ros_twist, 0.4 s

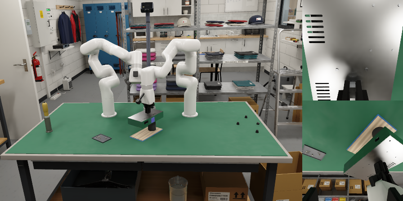R 274 -63 280, 50 0 -87, 0 100 -1, 89. L 383 26 169, 0 -1 -100, -57 -82 1, 8. Camera 2058 201 797, -94 -8 -32, -8 100 -3

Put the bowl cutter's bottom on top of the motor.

right_twist: {linear: {x: 0.000, y: 0.000, z: 0.000}, angular: {x: 0.00, y: 0.00, z: 0.00}}
right_gripper: {position: 0.089}
left_twist: {linear: {x: -0.001, y: -0.003, z: 0.003}, angular: {x: 0.00, y: 0.00, z: 0.02}}
left_gripper: {position: 0.000}
